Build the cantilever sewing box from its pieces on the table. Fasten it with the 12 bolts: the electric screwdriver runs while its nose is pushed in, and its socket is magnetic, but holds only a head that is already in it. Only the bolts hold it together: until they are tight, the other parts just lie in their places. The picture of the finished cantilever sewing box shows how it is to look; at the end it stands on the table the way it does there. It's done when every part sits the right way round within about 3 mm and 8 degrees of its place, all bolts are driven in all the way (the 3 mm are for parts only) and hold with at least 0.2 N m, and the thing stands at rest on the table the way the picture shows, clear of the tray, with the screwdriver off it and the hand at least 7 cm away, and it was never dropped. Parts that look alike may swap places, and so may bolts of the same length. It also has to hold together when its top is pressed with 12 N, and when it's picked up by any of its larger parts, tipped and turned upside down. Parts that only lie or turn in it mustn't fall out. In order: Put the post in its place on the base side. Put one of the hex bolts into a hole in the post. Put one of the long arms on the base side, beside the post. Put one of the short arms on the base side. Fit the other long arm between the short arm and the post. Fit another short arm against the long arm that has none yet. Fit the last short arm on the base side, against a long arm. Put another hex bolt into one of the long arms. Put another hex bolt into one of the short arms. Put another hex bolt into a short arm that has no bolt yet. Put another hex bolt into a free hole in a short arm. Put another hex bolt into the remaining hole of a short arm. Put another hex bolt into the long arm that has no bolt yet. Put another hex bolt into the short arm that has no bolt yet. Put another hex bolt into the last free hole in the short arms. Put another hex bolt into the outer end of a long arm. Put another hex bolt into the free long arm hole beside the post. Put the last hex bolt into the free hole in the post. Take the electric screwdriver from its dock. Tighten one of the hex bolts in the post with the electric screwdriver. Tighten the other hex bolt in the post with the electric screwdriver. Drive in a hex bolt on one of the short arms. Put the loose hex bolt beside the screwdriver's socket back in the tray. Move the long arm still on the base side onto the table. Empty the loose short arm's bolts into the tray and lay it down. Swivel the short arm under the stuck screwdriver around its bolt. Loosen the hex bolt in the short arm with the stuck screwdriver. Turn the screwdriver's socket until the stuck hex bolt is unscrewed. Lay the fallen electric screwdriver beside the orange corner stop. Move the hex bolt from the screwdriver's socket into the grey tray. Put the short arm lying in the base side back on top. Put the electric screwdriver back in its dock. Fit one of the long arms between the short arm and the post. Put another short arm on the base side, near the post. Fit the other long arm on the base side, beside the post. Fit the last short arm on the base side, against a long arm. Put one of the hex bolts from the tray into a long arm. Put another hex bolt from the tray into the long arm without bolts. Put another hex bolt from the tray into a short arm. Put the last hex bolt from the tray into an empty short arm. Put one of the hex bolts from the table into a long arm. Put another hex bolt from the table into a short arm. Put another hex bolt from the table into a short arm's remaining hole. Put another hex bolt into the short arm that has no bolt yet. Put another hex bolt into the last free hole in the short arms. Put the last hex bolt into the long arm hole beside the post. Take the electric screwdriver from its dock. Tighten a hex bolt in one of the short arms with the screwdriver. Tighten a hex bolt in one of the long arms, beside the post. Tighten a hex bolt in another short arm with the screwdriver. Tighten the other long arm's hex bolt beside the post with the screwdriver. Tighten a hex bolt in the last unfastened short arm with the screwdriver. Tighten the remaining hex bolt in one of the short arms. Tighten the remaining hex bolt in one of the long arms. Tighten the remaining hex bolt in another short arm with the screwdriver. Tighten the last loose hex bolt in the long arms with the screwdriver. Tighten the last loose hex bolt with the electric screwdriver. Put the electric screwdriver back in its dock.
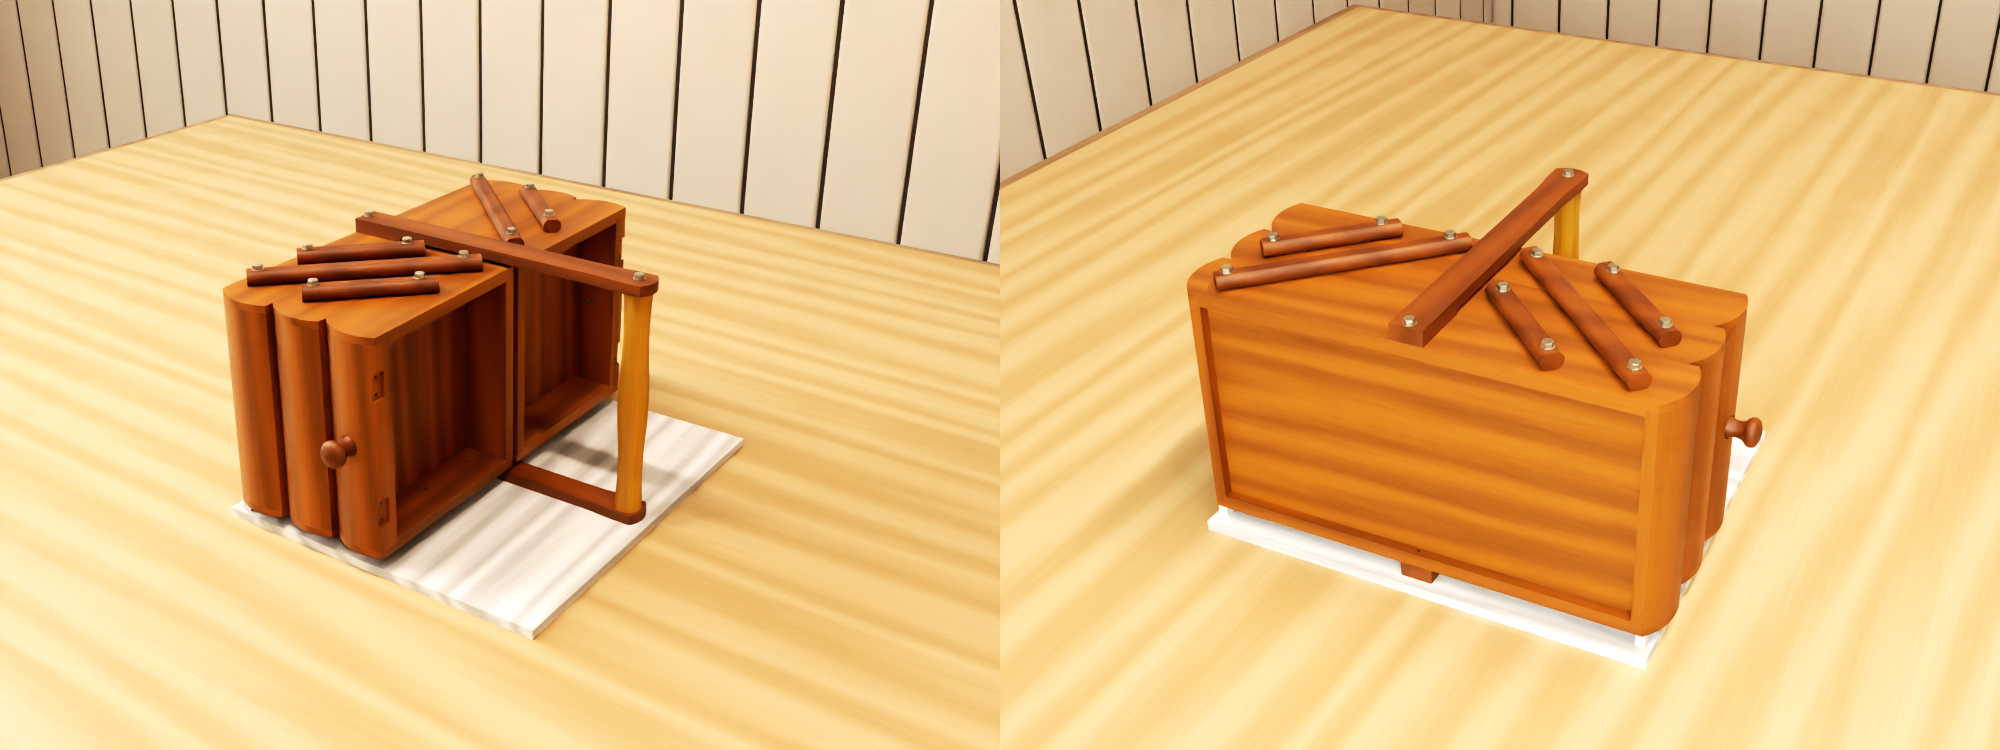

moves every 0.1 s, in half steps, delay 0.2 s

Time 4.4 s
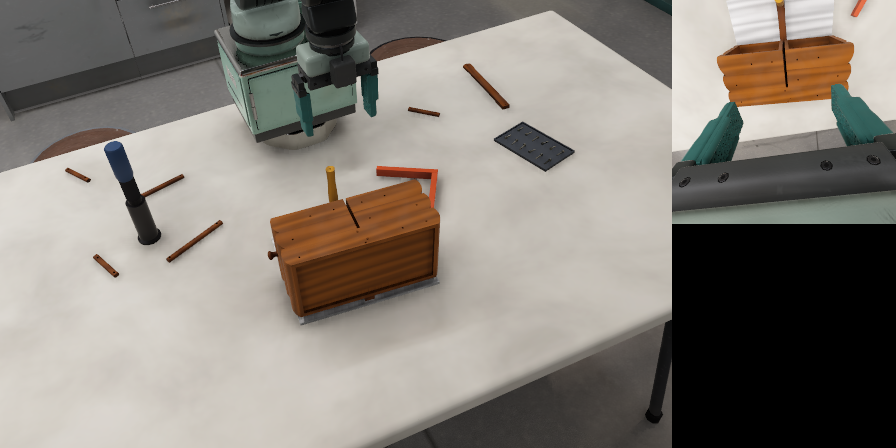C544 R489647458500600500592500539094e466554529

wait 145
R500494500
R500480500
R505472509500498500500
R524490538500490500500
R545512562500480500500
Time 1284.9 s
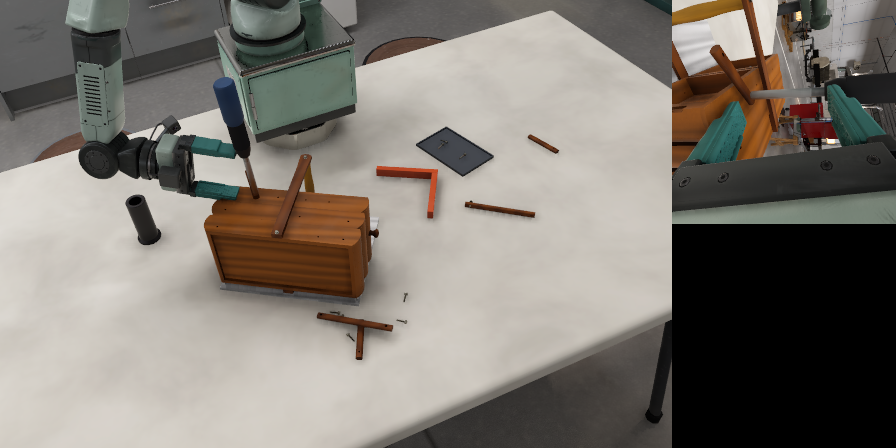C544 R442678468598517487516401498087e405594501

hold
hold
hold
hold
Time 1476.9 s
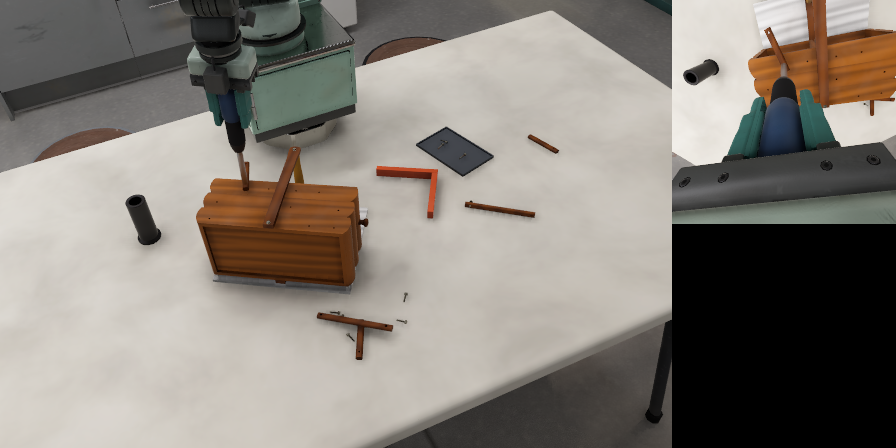C544 R445654472495600506598506483034e454550536

hold
hold
hold
hold
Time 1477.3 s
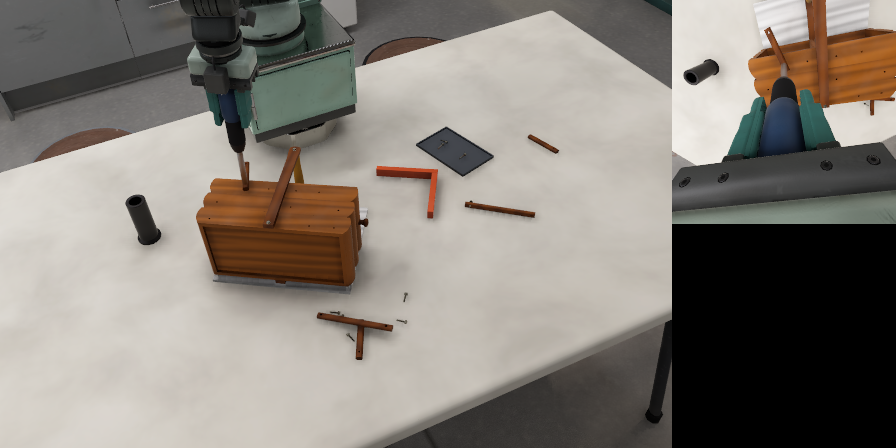C544 R445654472495600505598506482034e454550536

hold
R499520501
R499518501
hold
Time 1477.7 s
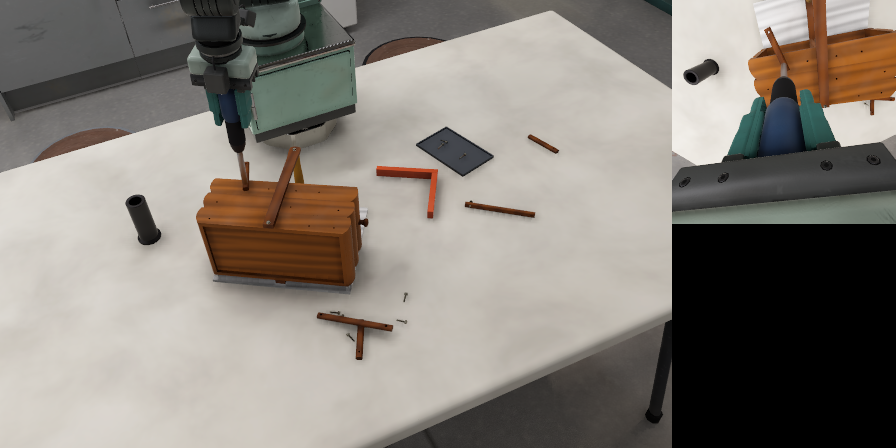C544 R445654472495600505598506482034e454550536

hold
hold
hold
hold
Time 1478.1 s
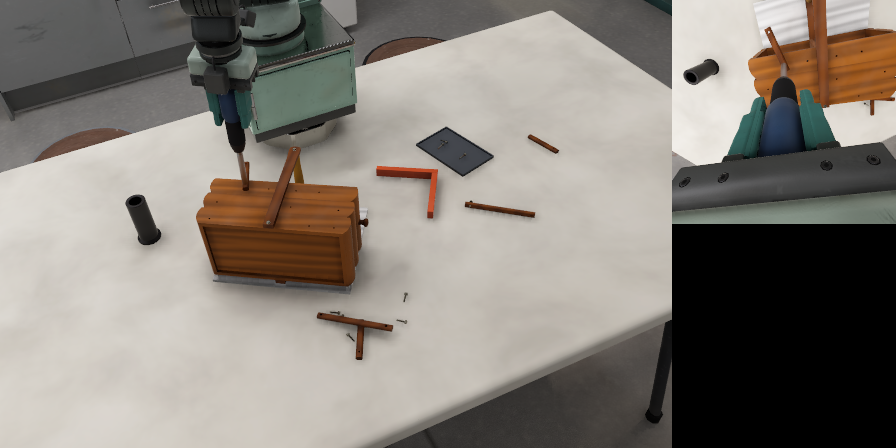C544 R445654472495600505598506482034e454550536

hold
hold
R500518503497500503500
hold
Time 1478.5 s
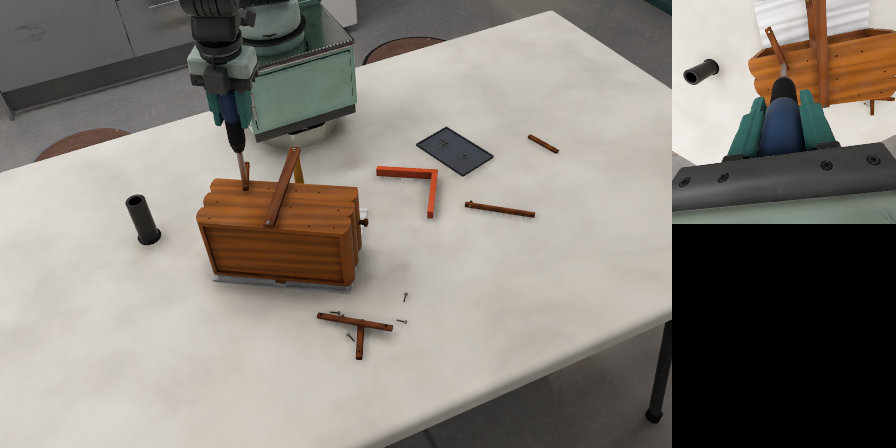C544 R445654472495600505598506482034e454550536

hold
hold
R500518503
hold
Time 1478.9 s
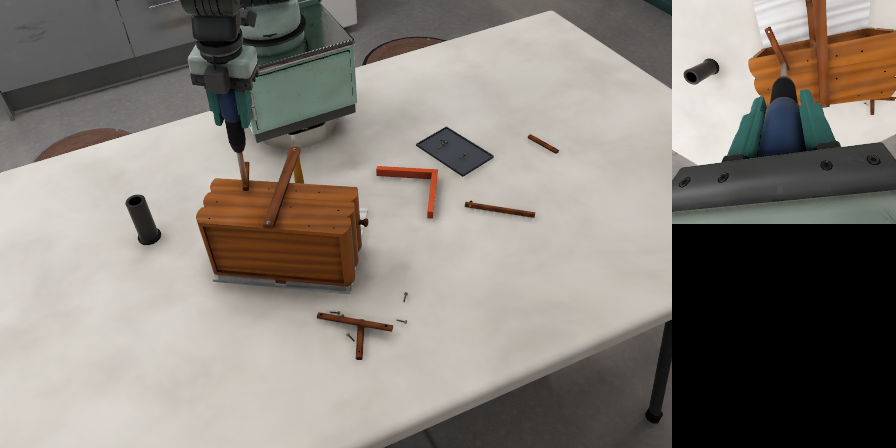C544 R445654472494600505598507482034e454549537

R500518503496500501500
hold
hold
hold
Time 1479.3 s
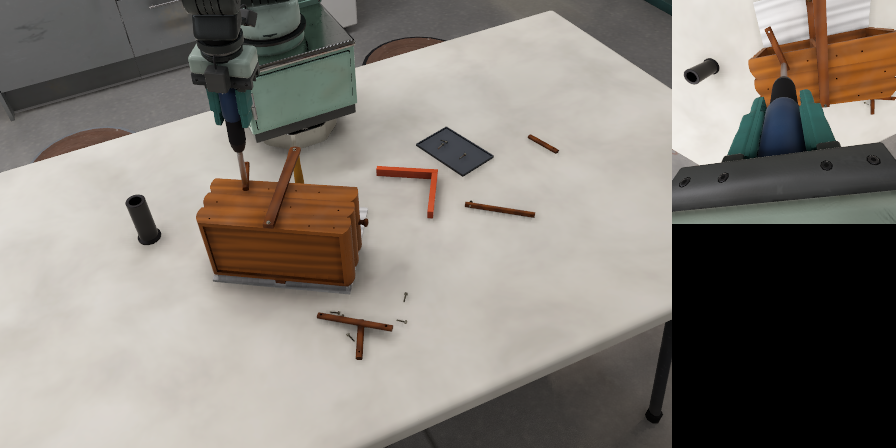C544 R445654472494600504598507482034e454549537

hold
hold
R500518503
hold
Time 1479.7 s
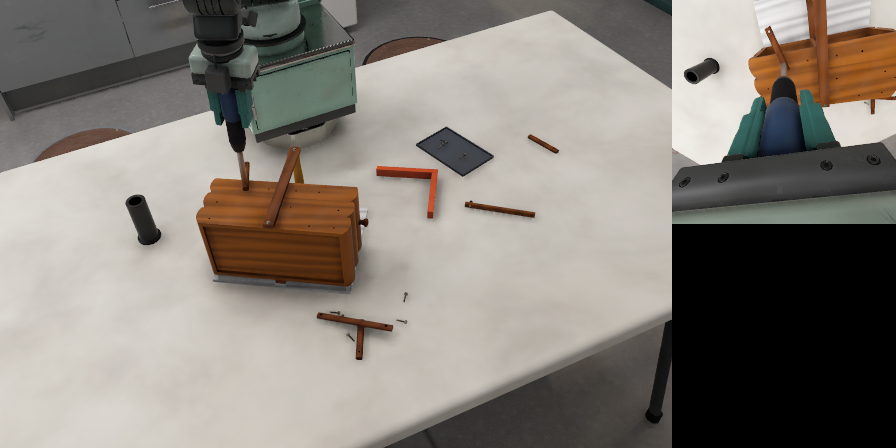C544 R445654472494600504598507482034e454549537

hold
R500518503
R500518503496500501500
hold
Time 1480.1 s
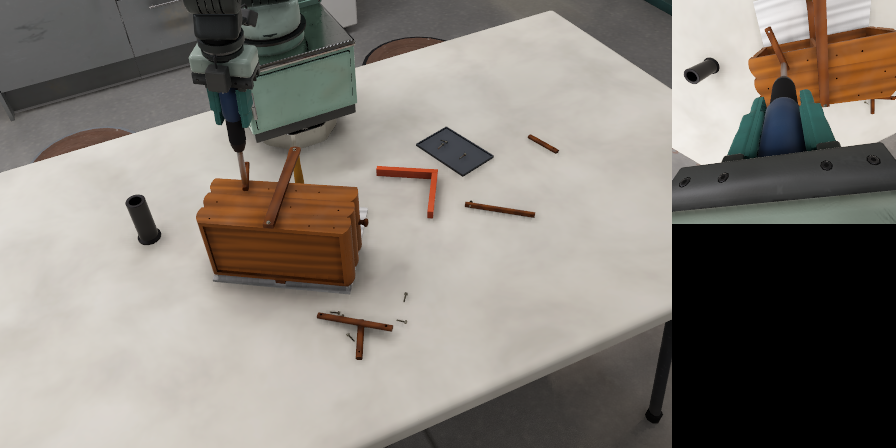C544 R445654473494600504598507482034e454549537

hold
hold
R500518503
hold
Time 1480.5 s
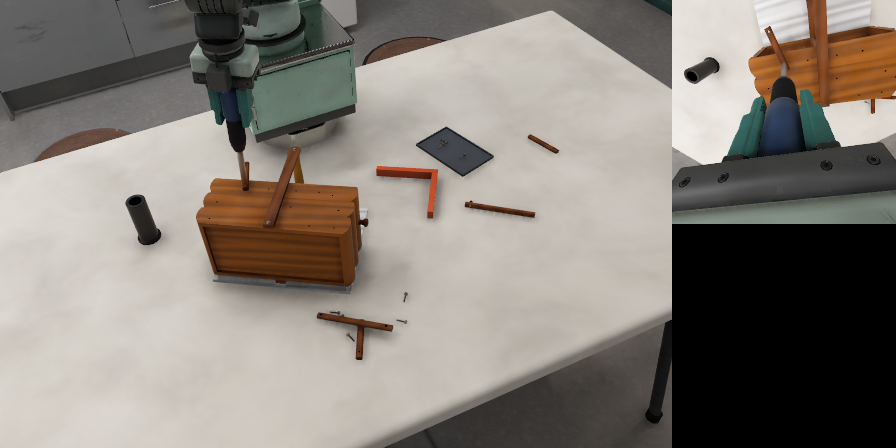C544 R445654473493600503598507482034e454549538

hold
hold
hold
hold
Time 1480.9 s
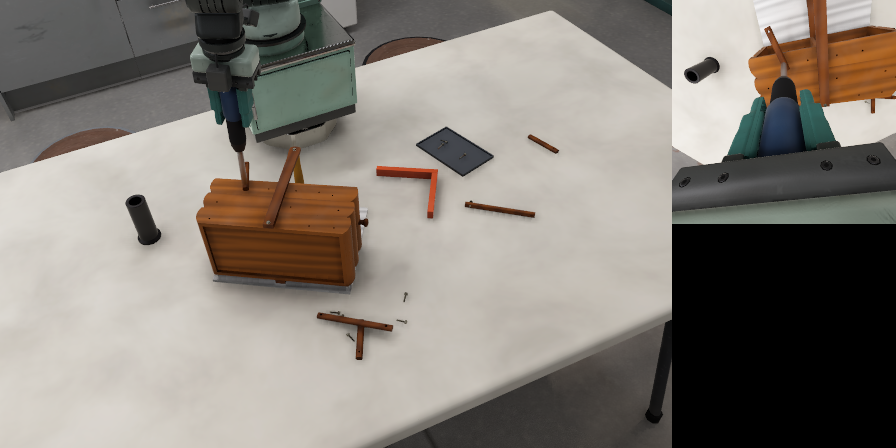C544 R445654473493600503598507482034e454549538

R500518503
hold
R500518503497500500500
hold
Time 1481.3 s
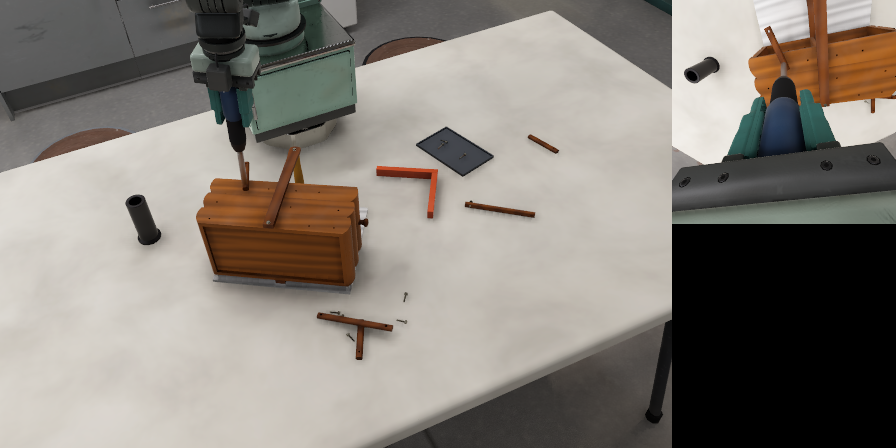C544 R445654473493600503598507482034e454549538

R500520503
R500518503
hold
R500520503496500498500
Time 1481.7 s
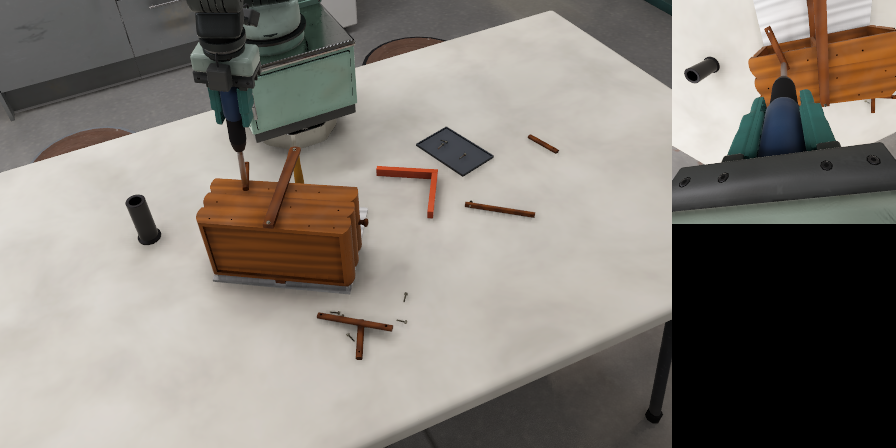C544 R445654473493600503598508482034e454549538

hold
R500518503
hold
R500518503
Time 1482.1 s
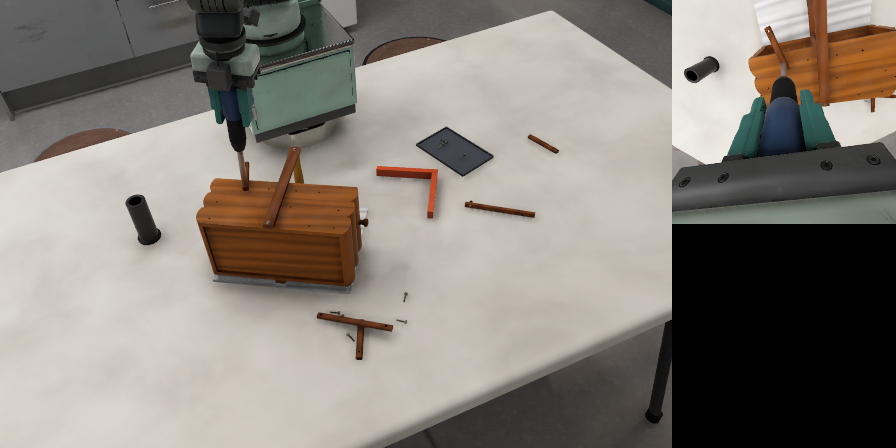C544 R445654473493600502598507482034e454549539

R500518503497500500500
hold
R500518503
R500518503496500498500
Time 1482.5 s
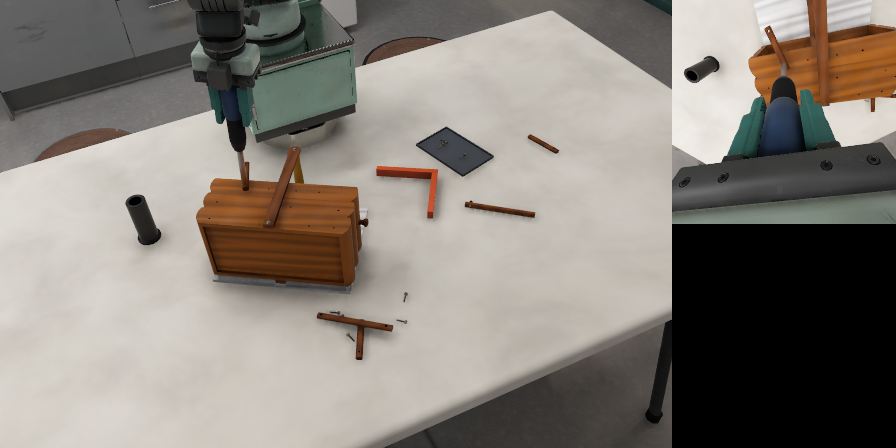C544 R446654473493600502598508482034e454549539

hold
R500518503
hold
hold
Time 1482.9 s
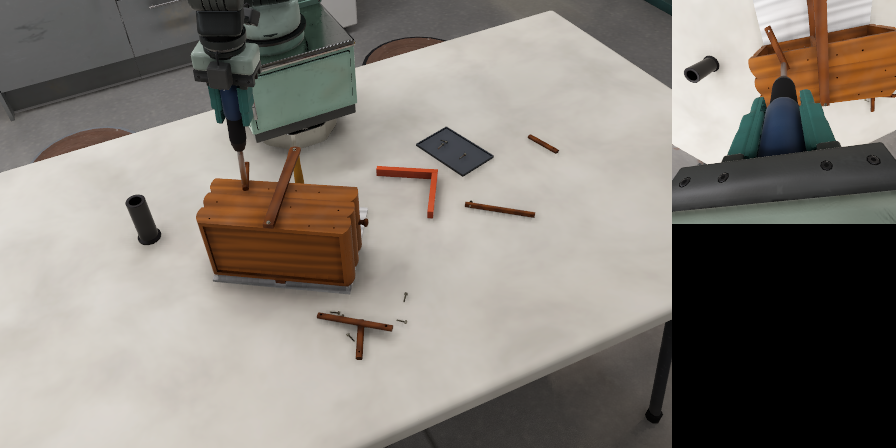C544 R445654473493600501598507482034e454548539

R500518503
hold
hold
R501518504497500500500
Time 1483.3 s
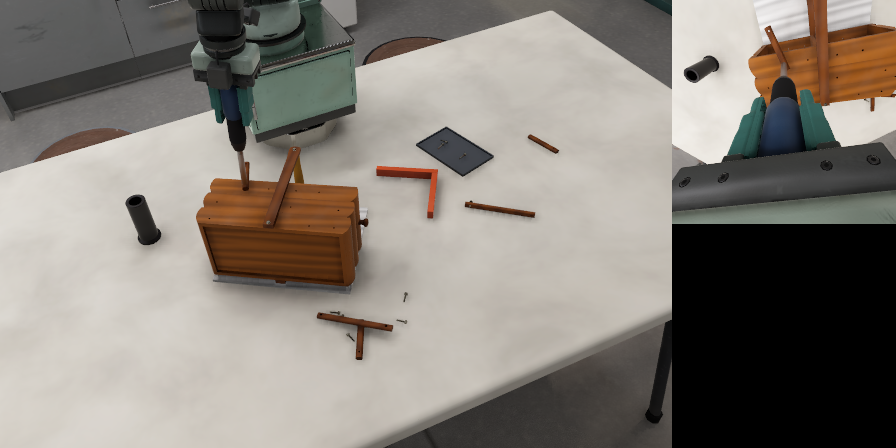C544 R445654473493600501598507482034e454548540

hold
hold
R500518503497500497500
hold
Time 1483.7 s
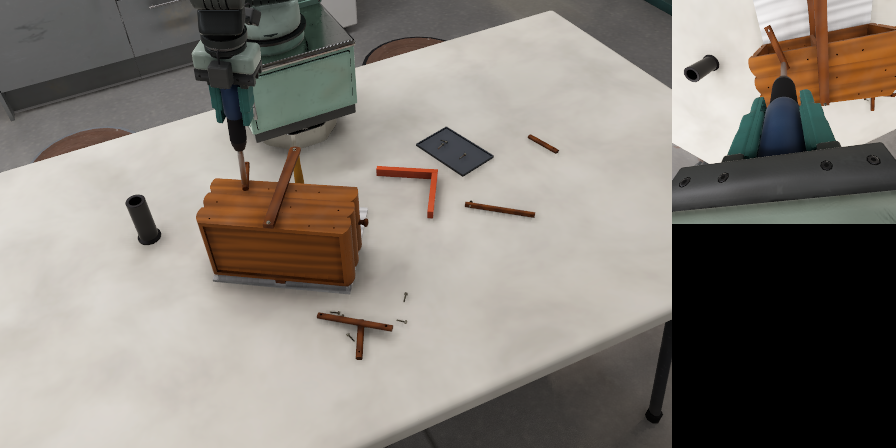C544 R446654474492600500598508482034e454548540

hold
R501518504
hold
hold
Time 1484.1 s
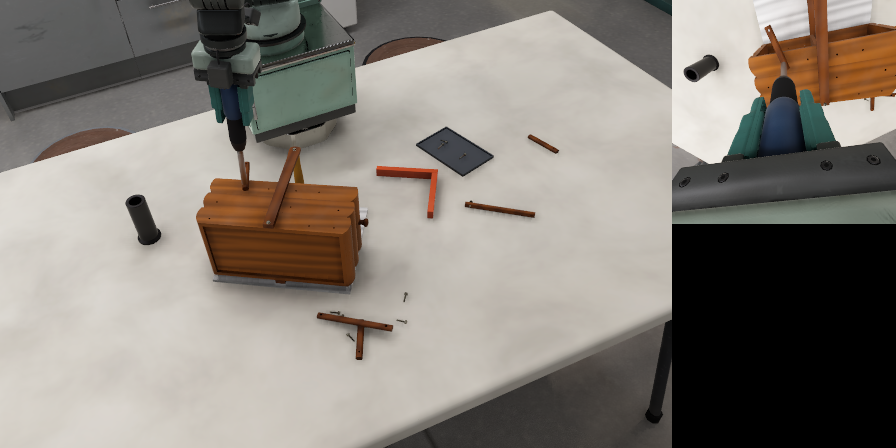C544 R445654474493600500598507482034e454548540

hold
hold
hold
hold
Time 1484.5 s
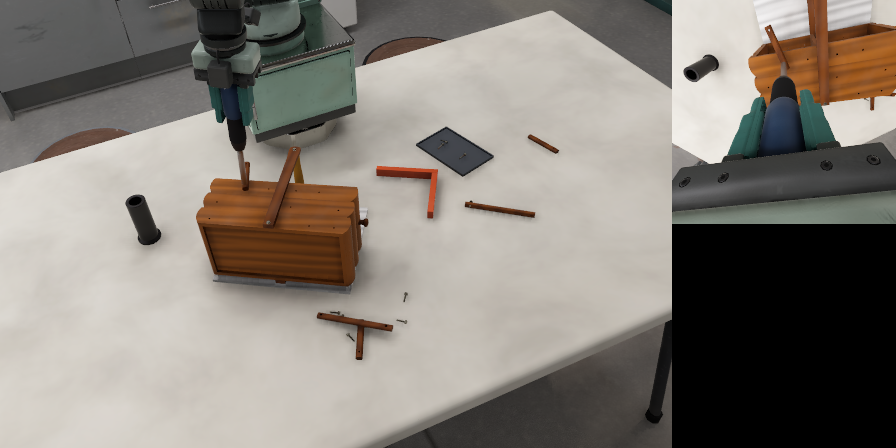C544 R445654474493600500598507482034e454548540

R500518503
hold
R501518501499500499500
hold
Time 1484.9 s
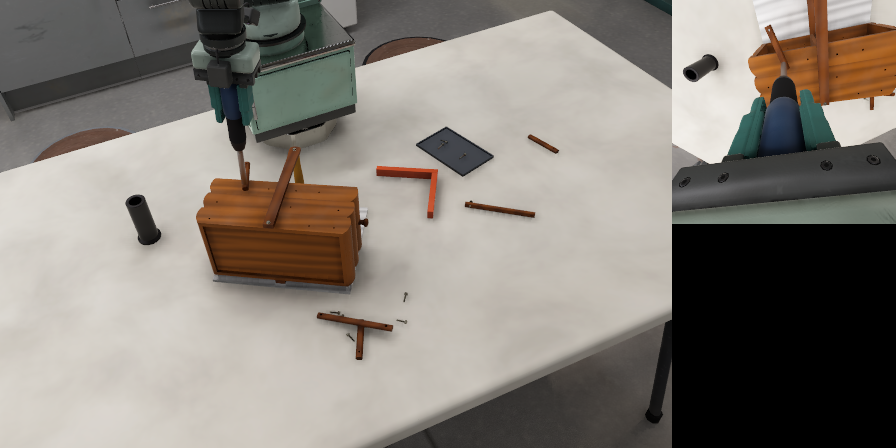C544 R445654474493600500598507482034e454548540

hold
hold
hold
R501518504
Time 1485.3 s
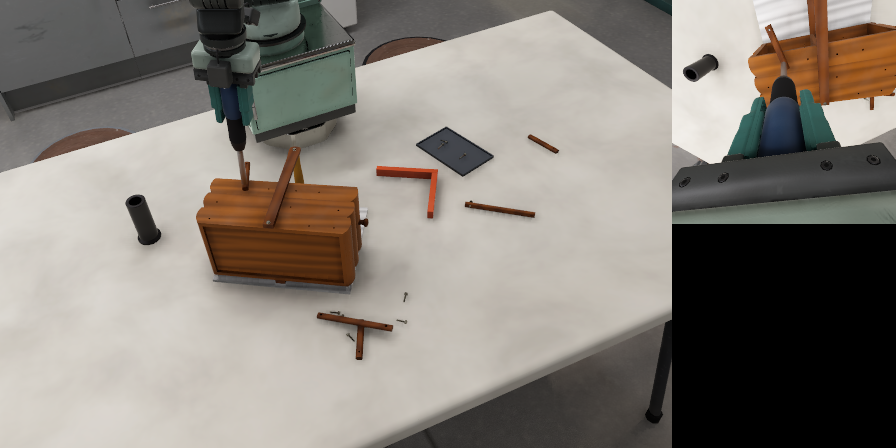C544 R445654474493600499598507482034e454548540

hold
hold
hold
R500520503
